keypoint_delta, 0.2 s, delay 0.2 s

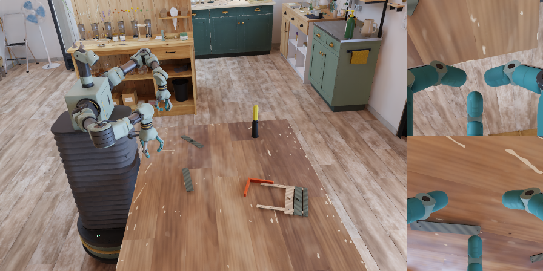R -332 937 1446, -1 100 0, 23 0 97, 64, tips 0 -40 142, 35 20 142, -35 20 141. L -312 951 1975, -1 100 1, -94 0 -33, 22, tips 0 20 133, 17 -9 133, -16 -10 133. Base. Camera 1112, -3 51 86, 100 6 0

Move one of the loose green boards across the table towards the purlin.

R500500500500500499500500499t500500500i500500500m500500500 L561518421494499489511499508t500505500i504498500m496498500 B500500500
